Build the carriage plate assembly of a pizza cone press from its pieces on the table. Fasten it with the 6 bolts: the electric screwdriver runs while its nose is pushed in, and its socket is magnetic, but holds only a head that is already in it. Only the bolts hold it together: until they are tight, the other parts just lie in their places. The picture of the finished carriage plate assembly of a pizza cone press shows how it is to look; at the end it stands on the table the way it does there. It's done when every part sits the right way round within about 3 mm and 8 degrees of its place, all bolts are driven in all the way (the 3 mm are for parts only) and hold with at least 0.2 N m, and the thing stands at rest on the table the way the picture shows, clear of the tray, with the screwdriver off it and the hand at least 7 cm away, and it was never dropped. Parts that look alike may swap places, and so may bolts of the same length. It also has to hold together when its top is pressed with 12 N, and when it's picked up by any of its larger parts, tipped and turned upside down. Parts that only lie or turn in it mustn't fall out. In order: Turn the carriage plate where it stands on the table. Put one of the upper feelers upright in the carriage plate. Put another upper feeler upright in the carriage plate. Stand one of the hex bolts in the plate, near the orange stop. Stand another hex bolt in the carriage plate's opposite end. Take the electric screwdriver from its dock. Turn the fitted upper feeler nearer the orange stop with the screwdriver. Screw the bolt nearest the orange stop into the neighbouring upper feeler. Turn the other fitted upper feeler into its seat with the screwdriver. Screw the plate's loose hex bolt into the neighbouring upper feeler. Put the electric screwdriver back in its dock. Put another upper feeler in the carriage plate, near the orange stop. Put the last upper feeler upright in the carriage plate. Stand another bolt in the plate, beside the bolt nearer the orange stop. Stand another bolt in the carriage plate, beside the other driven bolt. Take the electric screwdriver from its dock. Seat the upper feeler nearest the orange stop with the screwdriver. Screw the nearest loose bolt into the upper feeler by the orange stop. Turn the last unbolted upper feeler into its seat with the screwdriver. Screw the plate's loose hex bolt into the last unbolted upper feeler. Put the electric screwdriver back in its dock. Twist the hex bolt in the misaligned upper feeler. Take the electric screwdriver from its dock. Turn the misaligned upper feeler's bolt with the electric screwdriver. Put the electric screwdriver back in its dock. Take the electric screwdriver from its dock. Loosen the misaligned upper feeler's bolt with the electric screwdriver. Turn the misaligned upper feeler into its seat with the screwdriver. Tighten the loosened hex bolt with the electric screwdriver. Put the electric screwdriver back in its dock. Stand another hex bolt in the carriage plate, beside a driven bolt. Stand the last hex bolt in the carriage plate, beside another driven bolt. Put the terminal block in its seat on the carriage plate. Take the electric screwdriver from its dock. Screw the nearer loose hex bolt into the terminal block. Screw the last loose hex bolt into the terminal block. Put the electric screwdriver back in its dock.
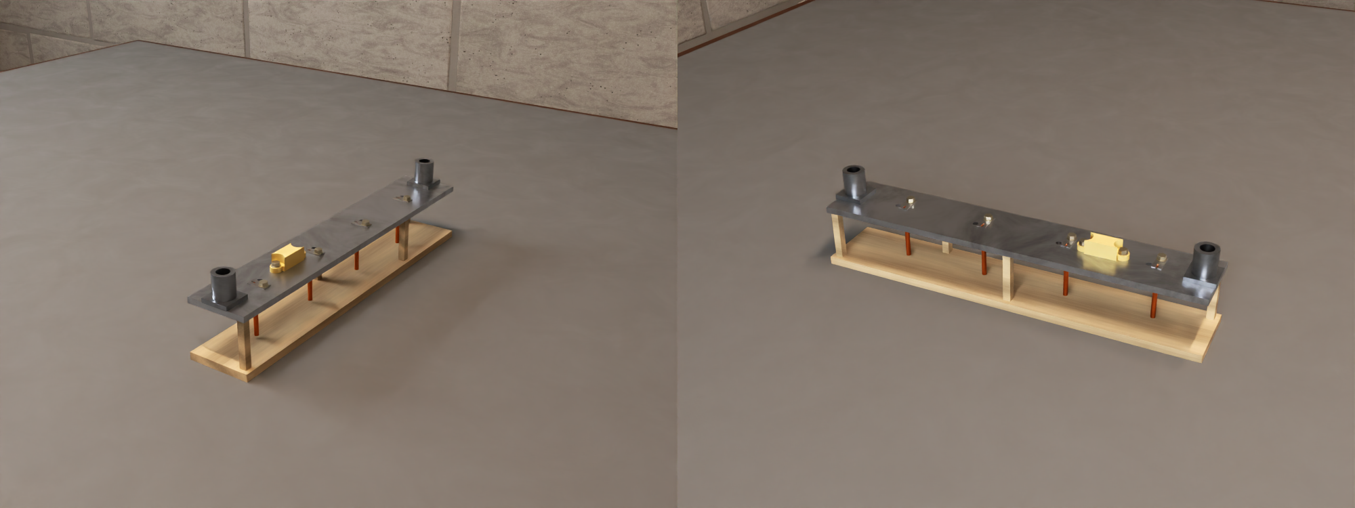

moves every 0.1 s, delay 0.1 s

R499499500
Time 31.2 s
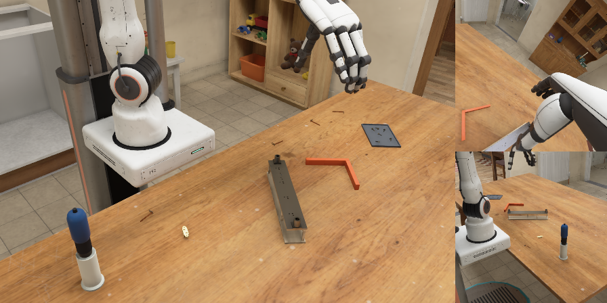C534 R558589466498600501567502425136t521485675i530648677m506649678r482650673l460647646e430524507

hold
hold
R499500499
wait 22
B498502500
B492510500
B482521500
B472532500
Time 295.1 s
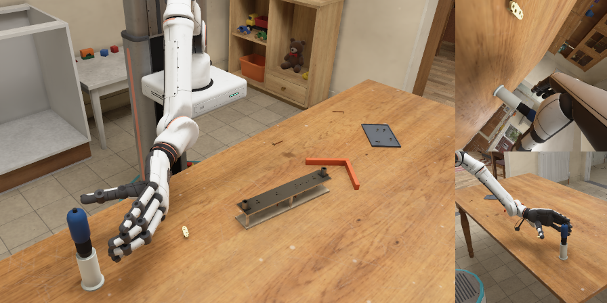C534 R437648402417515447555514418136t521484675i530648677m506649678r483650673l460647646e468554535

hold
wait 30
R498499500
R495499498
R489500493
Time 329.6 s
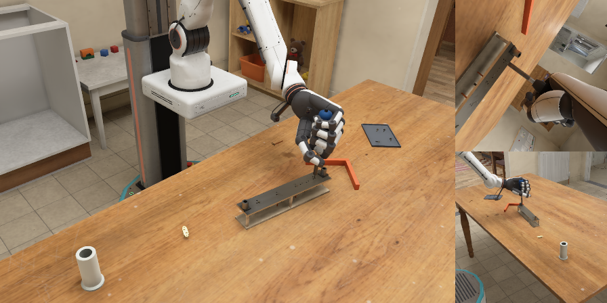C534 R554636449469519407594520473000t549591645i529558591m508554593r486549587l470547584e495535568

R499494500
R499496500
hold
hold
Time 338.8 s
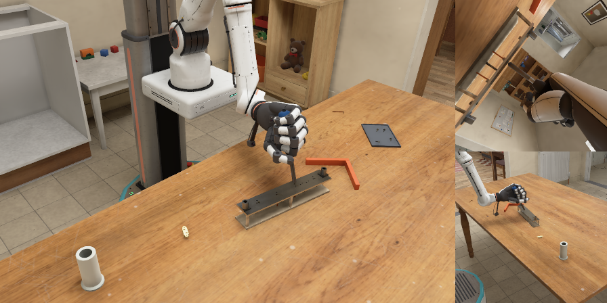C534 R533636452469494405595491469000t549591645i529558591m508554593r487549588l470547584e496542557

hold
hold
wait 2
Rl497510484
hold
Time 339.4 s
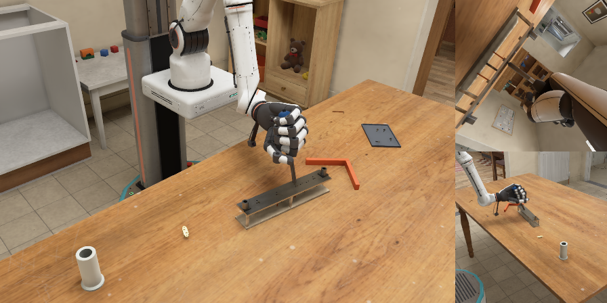C534 R533636452468495405595491469000t549591645i529558591m508554593r486549588l470547584e496542557

R500499501
R500500501500499500500l498510484
hold
R498501501
R499501501
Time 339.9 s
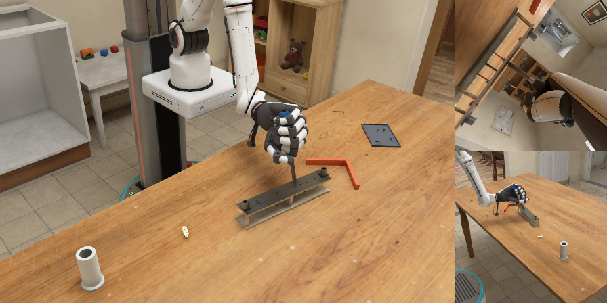C534 R533636452469494405595491470000t549591645i529558591m508554593r486549588l470547584e496542556

hold
Rr499508490
hold
hold
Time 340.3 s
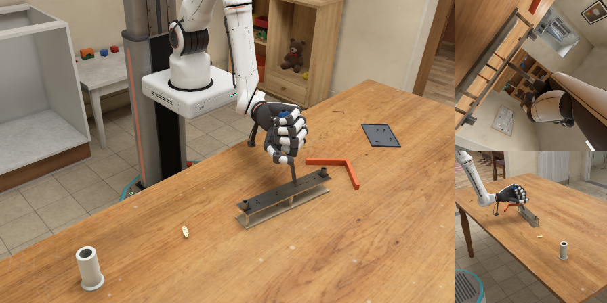C534 R533636452469495405595490470000t549591645i529558591m508554593r486549587l470547584e496542556

R499500501
R499499501
R499496501
R499493501
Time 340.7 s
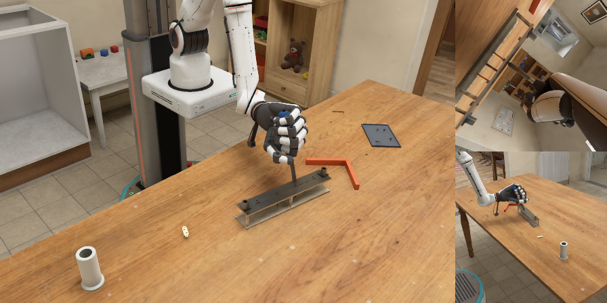C534 R533636452469495405595490470000t549591645i529558591m508554593r487549587l470547584e496542557

R499490500i501508493l498510484
R499489500
R499489500
R500490501r498508491
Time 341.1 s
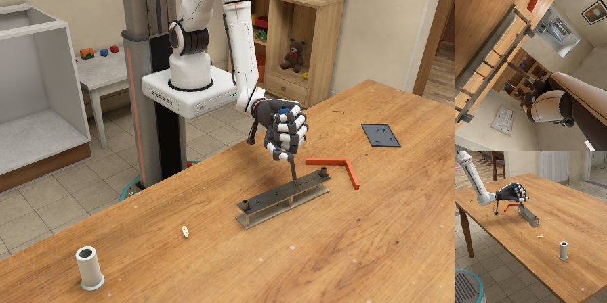C534 R533633452469494405595491470000t549591645i529558591m508554593r487549587l470547584e495540559

R500492501
hold
hold
R499498501i500508493
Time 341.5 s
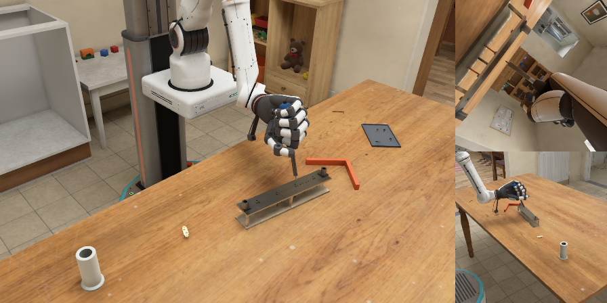C534 R533630452469494405595491470000t549591645i529558591m508554593r486549587l470547584e494539561

hold
hold
hold
hold
Rl499510484
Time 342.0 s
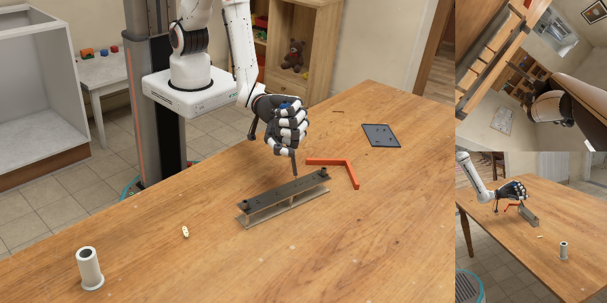C534 R533630453469494405595491470000t549591645i529558591m508554593r486549587l470547584e494539561

hold
hold
hold
Rl498510484
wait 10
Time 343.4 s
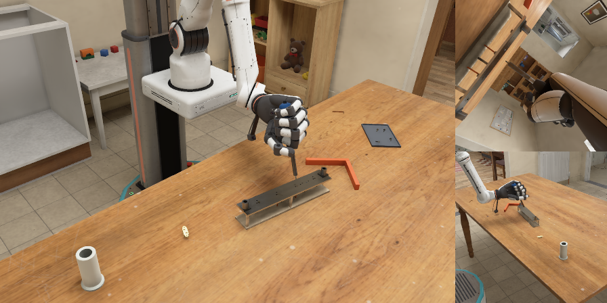C534 R533630453469494405595491470000t549591645i529558591m508554593r486549587l470547584e494539561

hold
hold
Ri500508493
hold
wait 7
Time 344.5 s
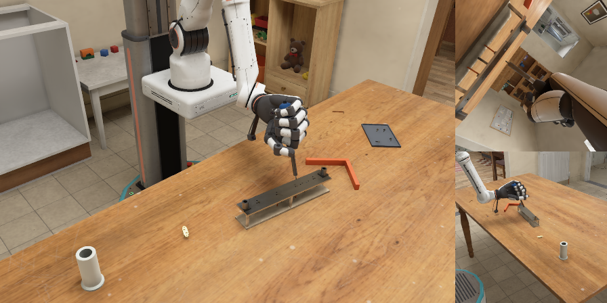C534 R533630453469494405595491470000t549591645i529558591m508554593r486549587l470547584e494539561

hold
hold
hold
Rl497510484
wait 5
Rl498510484
hold
hold
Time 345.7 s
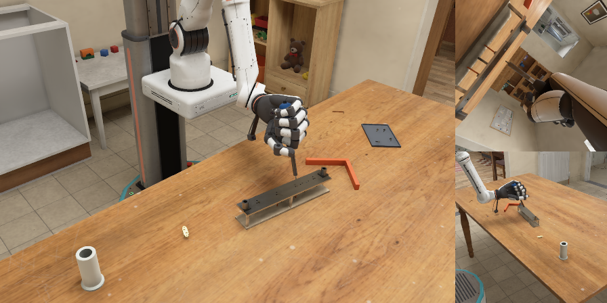C534 R533630453469494405595491470000t549591645i529558591m508554593r486549587l470547584e494539561

hold
hold
Rr499509491
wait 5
Rl498510484
hold
hold
Rr498508491
hold
hold
hold
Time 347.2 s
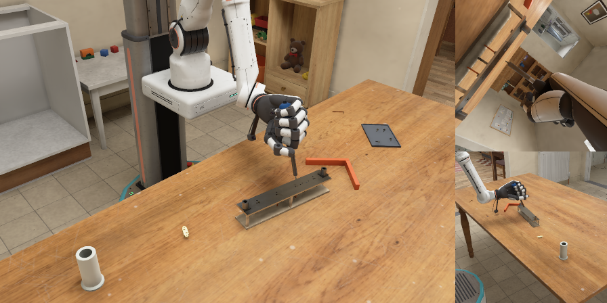C534 R533630453469494405595491470000t549591645i529558591m508555593r486549587l470547584e494539561

hold
hold
Rl499510484
Rm499511491
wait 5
Rl498510485
hold
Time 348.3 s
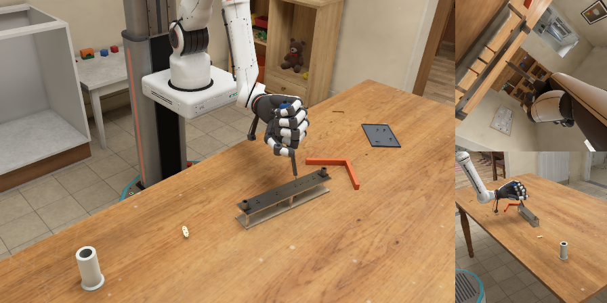C534 R533630453469494405595491470000t549591645i529558591m508555593r486549588l470547584e494539561

hold
hold
hold
hold
hold
Rl498510484
Rr499508490
Ri501507492
Rm499510491
hold
hold
hold
Ri500508493
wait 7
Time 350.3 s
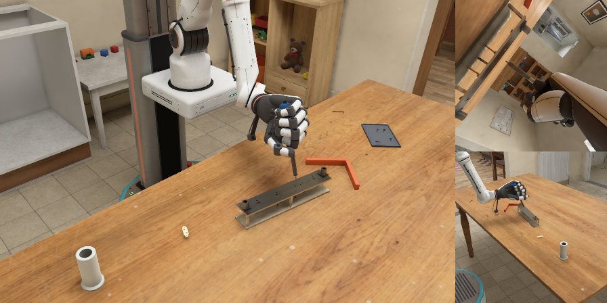C534 R533630453469494405595491470000t549591645i529558591m508555593r487549587l470547584e494539561

hold
hold
Rr498508491
hold
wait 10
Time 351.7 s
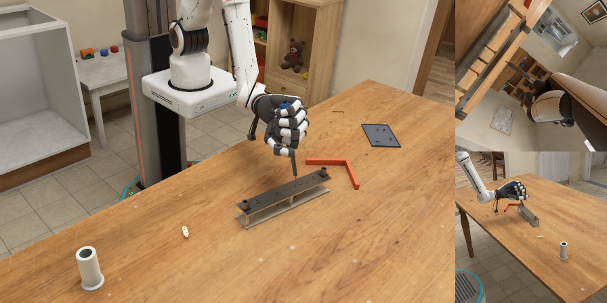C534 R533630453469494405595491470000t549591645i529558591m508555593r486549587l470547584e494539561

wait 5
Ri500508493l497509484
hold
Rr499508491
R499501501m500510491
R500505501l498510484
R500507501
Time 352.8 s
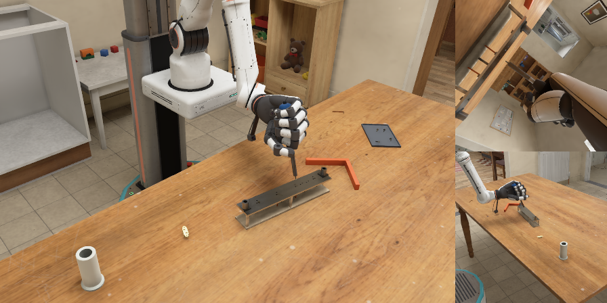C534 R533631453469494405595491470000t549591645i529558591m508555593r487549587l470547584e494539560

R500507501500500499500
R499506501
R499504501
R499501501m499510491
